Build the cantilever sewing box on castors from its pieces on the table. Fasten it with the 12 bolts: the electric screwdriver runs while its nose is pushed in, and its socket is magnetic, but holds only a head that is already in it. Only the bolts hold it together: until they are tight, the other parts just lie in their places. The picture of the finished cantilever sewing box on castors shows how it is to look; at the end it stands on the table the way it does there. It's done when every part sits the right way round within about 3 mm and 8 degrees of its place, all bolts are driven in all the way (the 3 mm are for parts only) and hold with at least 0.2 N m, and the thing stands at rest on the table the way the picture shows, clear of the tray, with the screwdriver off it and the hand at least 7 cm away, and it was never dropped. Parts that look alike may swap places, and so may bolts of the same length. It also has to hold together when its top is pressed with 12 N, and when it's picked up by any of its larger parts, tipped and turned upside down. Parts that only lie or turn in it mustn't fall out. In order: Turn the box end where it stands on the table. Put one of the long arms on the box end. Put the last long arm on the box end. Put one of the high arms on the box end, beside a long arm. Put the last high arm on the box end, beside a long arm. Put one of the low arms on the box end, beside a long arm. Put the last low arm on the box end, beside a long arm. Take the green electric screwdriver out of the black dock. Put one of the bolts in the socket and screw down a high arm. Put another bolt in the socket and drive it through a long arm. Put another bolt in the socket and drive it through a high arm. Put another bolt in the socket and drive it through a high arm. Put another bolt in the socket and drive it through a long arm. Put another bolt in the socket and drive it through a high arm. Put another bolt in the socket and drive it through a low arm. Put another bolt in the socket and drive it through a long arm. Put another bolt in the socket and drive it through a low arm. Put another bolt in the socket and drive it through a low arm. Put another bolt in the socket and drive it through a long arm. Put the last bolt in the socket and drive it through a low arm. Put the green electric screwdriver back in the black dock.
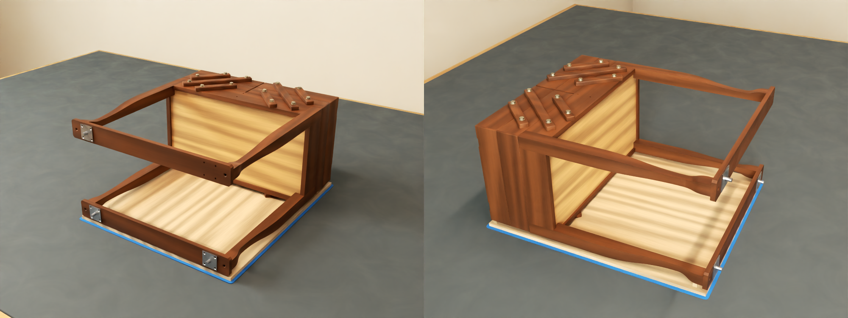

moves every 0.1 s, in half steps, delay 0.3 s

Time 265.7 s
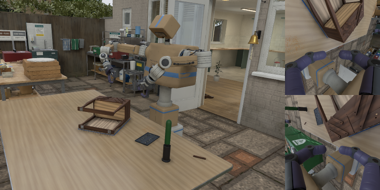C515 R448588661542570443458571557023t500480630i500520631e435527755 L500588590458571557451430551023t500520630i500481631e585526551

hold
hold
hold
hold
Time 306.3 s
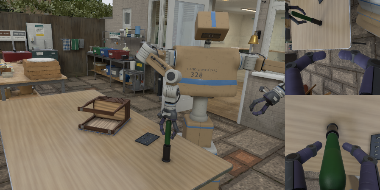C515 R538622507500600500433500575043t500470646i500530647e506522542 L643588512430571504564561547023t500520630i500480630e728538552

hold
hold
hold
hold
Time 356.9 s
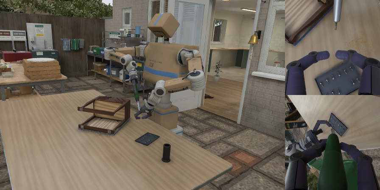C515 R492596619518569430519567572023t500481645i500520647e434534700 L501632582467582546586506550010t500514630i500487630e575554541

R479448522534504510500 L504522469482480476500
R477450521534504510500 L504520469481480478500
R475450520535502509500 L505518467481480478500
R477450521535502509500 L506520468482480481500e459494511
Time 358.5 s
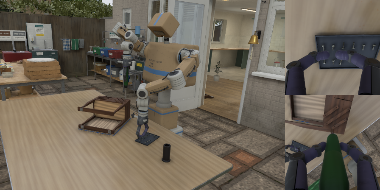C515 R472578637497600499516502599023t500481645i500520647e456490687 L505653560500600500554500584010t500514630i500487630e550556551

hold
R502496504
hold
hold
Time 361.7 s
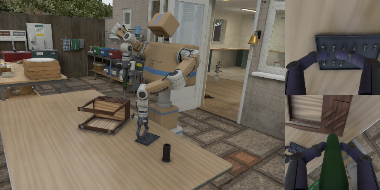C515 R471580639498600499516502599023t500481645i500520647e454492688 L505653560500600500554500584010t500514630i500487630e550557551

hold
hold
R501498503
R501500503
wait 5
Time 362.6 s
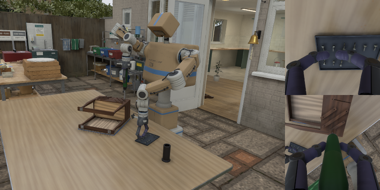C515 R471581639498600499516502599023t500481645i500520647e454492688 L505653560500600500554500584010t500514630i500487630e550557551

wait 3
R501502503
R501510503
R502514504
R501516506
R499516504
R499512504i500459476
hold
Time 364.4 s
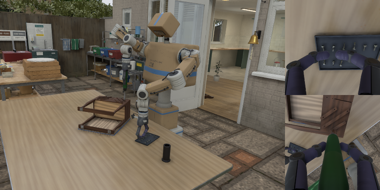C515 R471583638497600498516502599022t500481645i500520646e453494687 L505653560500600500554500584010t500514630i500487630e550557551

hold
hold
hold
L501502503500506500500
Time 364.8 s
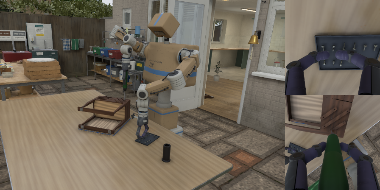C515 R471584638497600498516502599022t500482645i500520646e452496687 L505653560500600500554500584010t500514630i500487630e550557551

R501516506 L502508504500514500500
L503512502500518500500
L504512501499518502500
L502512501499514502500
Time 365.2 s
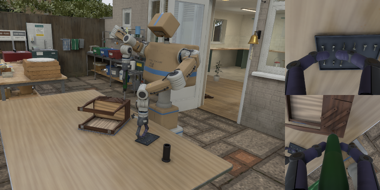C515 R471584638498600498516502599022t500482645i500520646e452496687 L505654560500600500557500582010t500514630i500487630e550557551

L502510501500508500500
L501508503500504500500
L502504504
R501516506 L502502504
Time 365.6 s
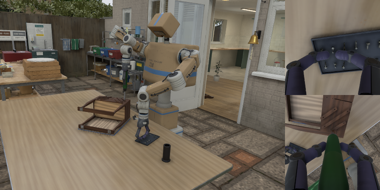C515 R471584638497600498516502599022t500481645i500520646e452496687 L505657560499600500566501575010t500514630i500487630e550558552

Li500499501
hold
Li500498502
hold
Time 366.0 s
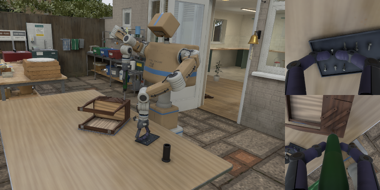C515 R471584638497600498516502599022t500481645i500520646e452496687 L506658560499600500567501575009t500514630i500488629e550559552

R501516506
Li500497502
Li500497503
L501502503t500499500i500499501
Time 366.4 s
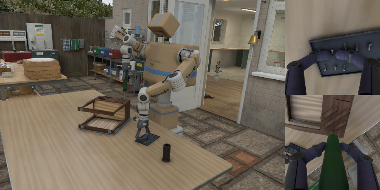C515 R471584638497600498516502599022t500481645i500520646e452496687 L506658560499600500567501575009t500514630i500488629e550559552

L500502500t500497499i500503499
R501516506 Li500504499
L501504503t500497499i500504499
R501516506 Lt500497499i500503499
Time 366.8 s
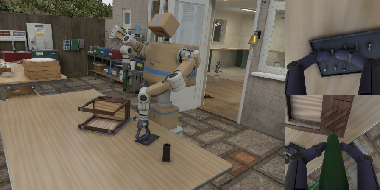C515 R471584638497600498516502599022t500481645i500520646e452496687 L505658560499600500566501575008t500513630i500489629e550559552

Li500502500
Lt500498500
L501500503i500501501
L501498503t500498500i500502501
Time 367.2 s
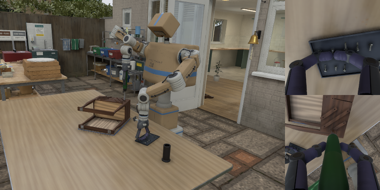C515 R471584638497600498516502599022t500481645i500520646e451497687 L505659560499600500566501575000t500509628i500494627e550559552

R501516506 L501496503
L501494503i500503500
L501492503t500497499i500503499
L501490503
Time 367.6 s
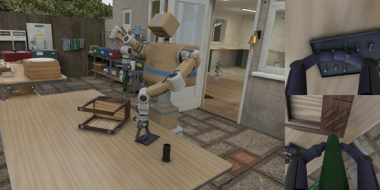C515 R471584638497600498516502599022t500481645i500520646e451497687 L505658560499600500566501575000t500509628i500494628e550559552

L501488503
L501488503t500497499i500504499
R501516506
hold
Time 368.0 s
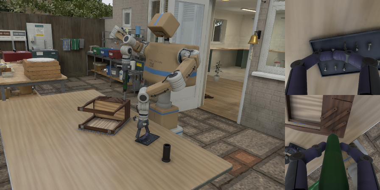C515 R471585638497600498516502599022t500481645i500520646e451497687 L505657560499600500567501575000t500508629i500494629e550558551

Lt500496498
hold
hold
Lt500495497i500507496
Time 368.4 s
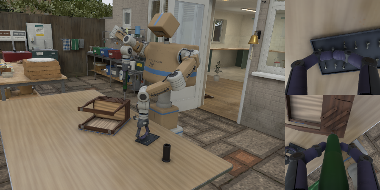C515 R471585638497600498516502599022t500481645i500520646e451497687 L505656560499600500566501575000t500508630i500494630e550558551

L499492502t500492495i500512493
L499486502t500489493i500516490
L501484503i500516489
L503484502t500488492
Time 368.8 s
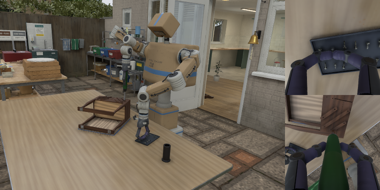C515 R471585638497600498516502599022t500481645i500520646e451497687 L505656560499600500566501575000t500508630i500494630e550558551

L502486501
L502488501
L501492503
L501494503i500517488
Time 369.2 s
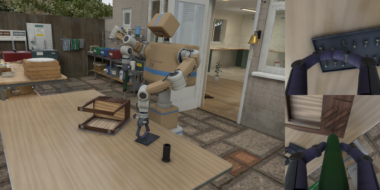C515 R471585638497600498516502599022t500481645i500520646e451497687 L506654560499600500566501575000t500507630i500494630e551557550

hold
hold
hold
hold
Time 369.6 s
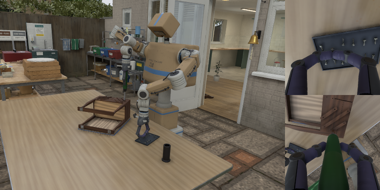C515 R471585638497600498516502599022t500481645i500520646e451497687 L506653560499600500567501575000t500507630i500494630e551556550

hold
hold
hold
hold
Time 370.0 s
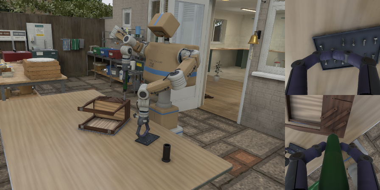C515 R471585638497600498516502599022t500481645i500520646e451497687 L506653560499600500566501575000t500507630i500494630e551556550

hold
hold
L499494502
R502512508500498500500 L499488502
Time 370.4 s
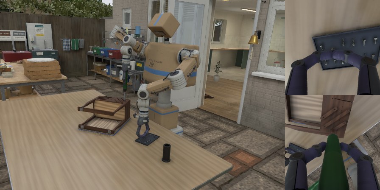C515 R471585638497600498516502599022t500481645i500520646e451497687 L506653560499600500566501575000t500507630i500494630e551556550

R502510508 L501480503
R502508508500496500500 L501476503503502502500
R502504508 L502478504507506504500e510484488
R502502508499498502500 L503480507510508507500
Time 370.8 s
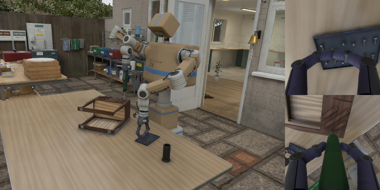C515 R471585638497600498516503599022t500481645i500520646e451497687 L505651560499600500566501575000t500507630i500494630e551555550

R502498508499498502500 L500482512511508509500
R502494508499496502500 L500484519512510510500
R503488509499494502500 L498486521512510510500
R502480511496492502500 L498486521512510510500
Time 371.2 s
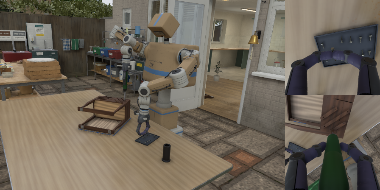C515 R471584639497600497514504599023t500481645i500520646e451496688 L505647560496600505569499572000t500507630i500494630e555553547

R505470510493488503500 L498484521512510510500
R510462511491484503500 L498484521512510510500
R516470508490480505500 L498484521512510510500
R521484501487478506500 L499486521512510510500
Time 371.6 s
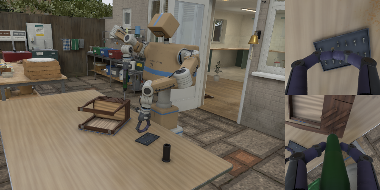C515 R471581640496600494510506599023t500481645i500520646e451494691 L505645564489598514574499567000t500507630i500494630e560552544

R527496496486474507500 L500486519511508512500
R529500493483470508500 L500486519511508512500
R529502493480468508500 L500486522511510512500
R526504493480468508500 L498486521511510512500
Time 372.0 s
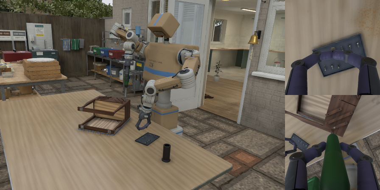C515 R474577640494599485495515599023t500481645i500520646e451491694 L504642568483596523579499561000t500507630i500494630e565552543

R525510495480468508500 L497486519511508512500
R523516494480468508500e493512496 L497486519511508512500
R523520494480470508500 L497486519511510512500
R520518494483470508500 L498486521510510514500
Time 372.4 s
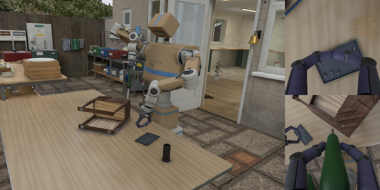C515 R480578638492595470471527592023t500481645i500520646e450492694 L503640572477592532583502556000t500507630i500494630e569553542

R519520496482468510500 L498486521512508515500
R516520494480468508500 L498486521512508515500
R515520491480468508500 L500486519510508514500
R514520490480470508500 L498486521510508514500
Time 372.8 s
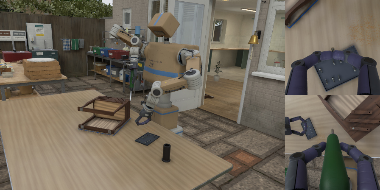C515 R485583635495590456450536579023t500481645i500520646e448496692 L503637576471587540586506551000t500507630i500494630e573553542

R515522488480468508500 L497486522510508514500
R516522487481468507500 L498486521510508514500t500489492
R515522481481468507500 L497486519508506513500
R513524477480468508500 L498486518508506513500
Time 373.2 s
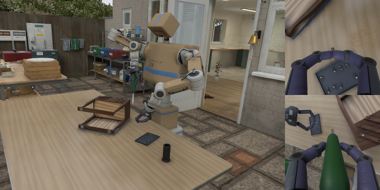C515 R488588632501582443431542560023t500481645i500520646e443507692 L502635580465580549588510546000t500507630i500494630e577555541

R513526473480468508500 L498486518507506512500
R513526473480470508500 L498488518505504510500
R513528470483474508500e486586532 L498488518504502505500
R514528468487480506500 L496488517
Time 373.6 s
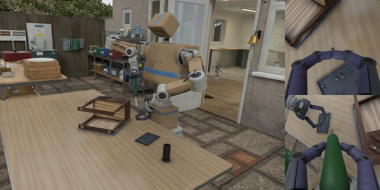C515 R491593627511575434418544536023t500481645i500520646e436524697 L501632583461574555589516543000t500507630i500494630e579556541

R513526470491486503500 L496488514502502501500
R510520478 L498490511
R506510487 L500492507499500502500
L499494504
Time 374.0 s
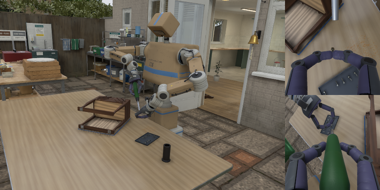C515 R494599620519568429411542517023t500481645i500520646e435539700 L500630587459571557589518542000t500507630i500494630e579556542

hold
hold
R501496503
hold
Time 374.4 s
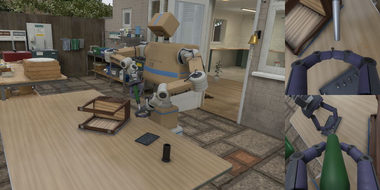C515 R494602617520567429411542515023t500481645i500520646e436541699 L500629587459571557589519541000t500507630i500494630e579555542

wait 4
L502498504
L503496509
L506494513
L507494514
L507494514
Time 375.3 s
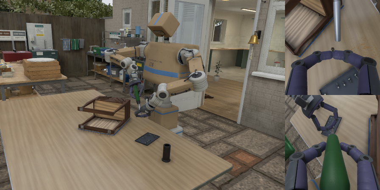C515 R494602617520567429411542515023t500481645i500520646e435542699 L500629588459571557589518541000t500507630i500494630e579555542

L506494513
L502492511
R501496503 L502492508
L501494506
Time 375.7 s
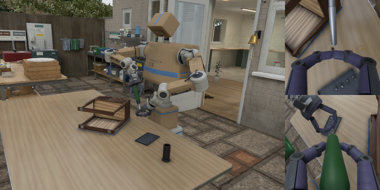C515 R494602617520567429411542515023t500481645i500520646e435542699 L501628590459571557589519541000t500507630i500494630e581556542

L499494504
hold
hold
L499496504
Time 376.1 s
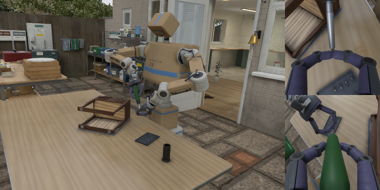C515 R494602617520567429411542515023t500481645i500520646e436542699 L501628591459571557589519541000t500507630i500494630e581555542

hold
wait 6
R502496501501506496500 Lt500488492
R502496501502510489500
R502498501505518482500
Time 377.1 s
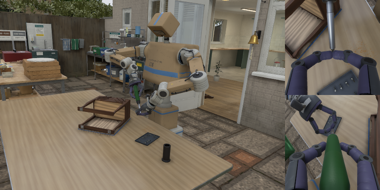C515 R494602617520567429411542515023t500481645i500520646e435541699 L501627591459571557589518541000t500507630i500494630e580555542

R501498503506524476500
R502496501508526474500
R502496501508526474500
R502496501506526473500
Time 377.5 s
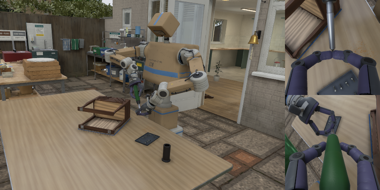C515 R494602617519567429419552527023t500481645i500520646e436542699 L501627591459571557589518541000t500507630i500494630e580555542

R501496503507526471500e500502500
R501496503509526472500 L501496503e495496497
R501494503508526474500
R501492503508526474500
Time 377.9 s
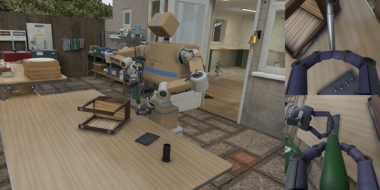C515 R494602616519568429437564544023t500481645i500520646e436543699 L501627591459571557589519541000t500507630i500494630e580556542

R501498503508526474500 Lt500489492
R499496502508526474500
R501496503509526472500
R501496503509526472500
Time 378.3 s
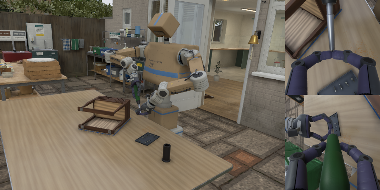C515 R494602616519568429460571558023t500481645i500520646e436543698 L501627591459571557589518541000t500506630i500493631e580555541

R501496503508526474500
R501496503508526474500
R502496504508526474500
R501496503508526474500 Lt500490493i500517488
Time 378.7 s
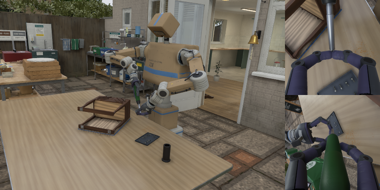C515 R494602616519569430486572568023t500481645i500520646e436544699 L501627591459571557589518541000t500506630i500494631e580555541

R501496503508526474500 Lt500493495i500513491
R501496503508526474500
R499496504506524476500 Lt500492494i500514490
R499496504504516483500 Li500515490
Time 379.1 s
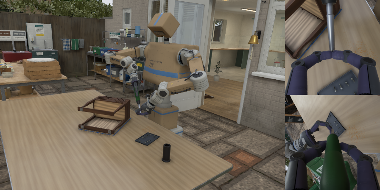C515 R494602616519569430513568572023t500481645i500520646e436546699 L501627591459571557589518541000t500506630i500494631e580555541

R501496503502510489500 Lt500491494i500515489
R501496503499498502500 Li500516488
R501496503497490512500 Lt500493495i500513491
R501496503496486514500 L502496504t500495497i500509494
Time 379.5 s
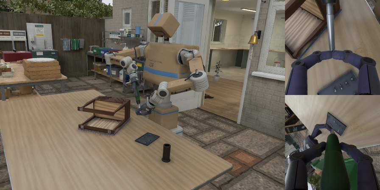C515 R494602616520569430531563571023t500481645i500520646e436547699 L501627591459571557589518541000t500506630i500494631e580555541

R502496504497488512500 Lt500498498i500506496
L499494504
L499494504
Lt500497499
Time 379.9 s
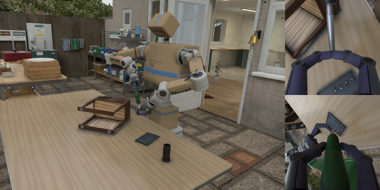C515 R494602616520569431520566572023t500481645i500520646e436546699 L501627591459571557589518541000t500506630i500494631e580555541

Lt500497498
Lt500496498i500507495
Li500508495
Lt500495497i500509494
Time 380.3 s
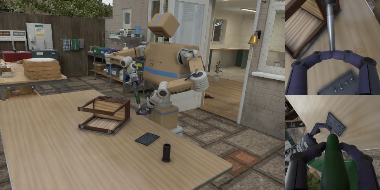C515 R494601616519569430519567572023t500481645i500520646e436546699 L501627592459571557589518541000t500507630i500494631e580555541

hold
Lt500494497i500510493
Lt500494496i500511492
Lt500493496i500512492
Li500512491
Li500513491
Lt500492495i500514490
Lt500494496i500511492
Lt500497498i500507495
Lt500498499i500506496
hold
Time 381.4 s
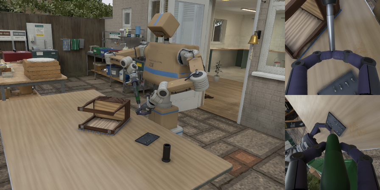C515 R494601616519569430519567572023t500481645i500520646e436546699 L501627592459571557589518541000t500507630i500494631e580555541

Lt500497498i500507495
hold
Lt500496498i500508494
Li500509494
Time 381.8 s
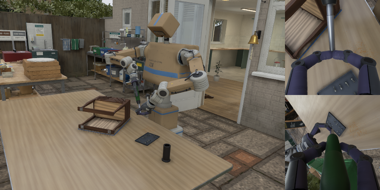C515 R494602616519569430519567572023t500481645i500520646e436546699 L501627592459571557589518541000t500507630i500494631e580555541

Lt500495497i500510493
Lt500494497
Lt500494496i500511492
Lt500493496i500512491
Li500513491
Li500514490
Lt500492495
L501498503
